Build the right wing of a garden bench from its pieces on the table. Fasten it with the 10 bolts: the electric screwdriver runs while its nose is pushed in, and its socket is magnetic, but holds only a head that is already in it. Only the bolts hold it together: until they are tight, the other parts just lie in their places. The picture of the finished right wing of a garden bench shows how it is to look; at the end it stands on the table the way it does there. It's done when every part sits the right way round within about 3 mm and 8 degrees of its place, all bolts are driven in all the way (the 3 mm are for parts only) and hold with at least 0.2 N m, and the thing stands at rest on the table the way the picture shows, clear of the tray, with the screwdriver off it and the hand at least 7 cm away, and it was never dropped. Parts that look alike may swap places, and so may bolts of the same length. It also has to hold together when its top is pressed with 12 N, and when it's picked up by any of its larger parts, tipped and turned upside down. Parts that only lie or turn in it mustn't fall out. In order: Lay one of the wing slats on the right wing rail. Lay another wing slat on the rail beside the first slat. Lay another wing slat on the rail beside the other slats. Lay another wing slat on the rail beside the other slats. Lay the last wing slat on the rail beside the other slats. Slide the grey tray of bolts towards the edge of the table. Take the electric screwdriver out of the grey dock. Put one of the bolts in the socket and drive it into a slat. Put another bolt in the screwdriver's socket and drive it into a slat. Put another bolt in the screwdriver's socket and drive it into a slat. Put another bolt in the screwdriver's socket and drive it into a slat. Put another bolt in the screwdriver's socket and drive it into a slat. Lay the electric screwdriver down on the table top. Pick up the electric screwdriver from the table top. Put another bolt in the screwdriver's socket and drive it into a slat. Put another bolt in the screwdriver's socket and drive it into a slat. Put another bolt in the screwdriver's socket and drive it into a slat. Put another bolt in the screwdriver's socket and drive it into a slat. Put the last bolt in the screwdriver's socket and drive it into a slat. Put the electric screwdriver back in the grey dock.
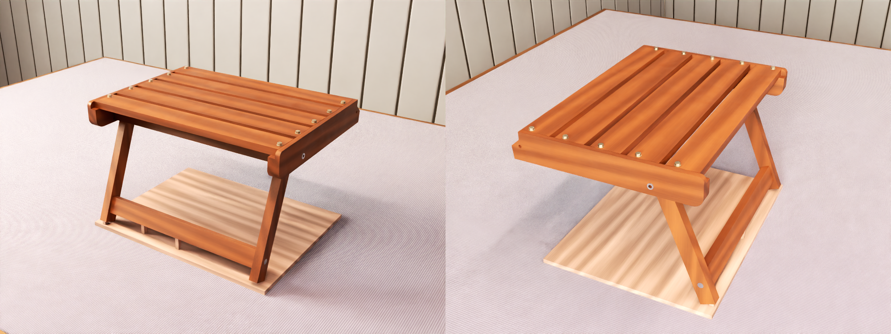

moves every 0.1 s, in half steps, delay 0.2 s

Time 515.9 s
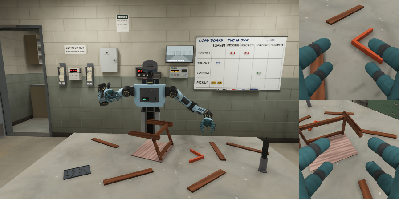C510 R426562609563534430425500433046t519469631i519531631m481531631r481469631e377587708 L616621578477529407403496523046t519531631i519469631m481469631r481531631e610604704

L554568473493476494500
L533564475494484496500
L518558480497490497500
L506546484
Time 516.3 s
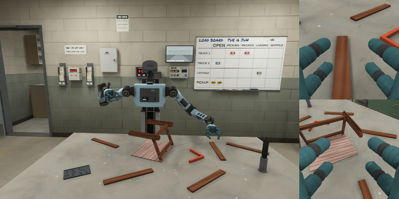C510 R426562609563534430425500433046t519469631i519531631m481531631r481469631e377587708 L626633573491525404400500509046t519531631i519469631m481469631r481531631e603611698

L500532489
L500518494
hold
L500502500
